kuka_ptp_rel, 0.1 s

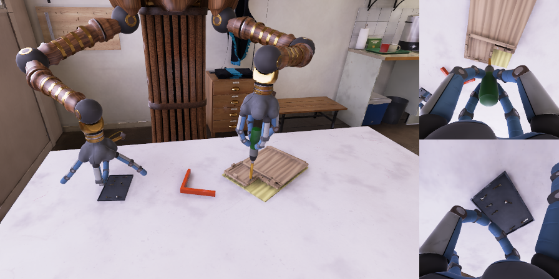R joints 61 73 -106 100 70 -78 45, 643 -340 29, 0 0 -100, 100 -2 0, 4, tips 0 -12 162, 146 0 157, 0 12 162, -144 0 160. L joints 41 77 -85 91 79 -95 -39, 740 205 200, -1 -3 -100, -4 100 -3, 29, tips 0 25 178, 25 0 178, 0 -24 178, -24 0 178. Torso joints 334. Base. Camera 1467 -108 629, -86 18 -48, 19 98 1

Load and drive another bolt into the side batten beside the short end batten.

R: GRIP(3.9)
L: PTP_REL {A1 -0.06, A2 -0.07, A3 -0.04, A4 -0.09, A5 -0.08, A6 0.06, A7 -0.02}
L: GRIP(14.0)
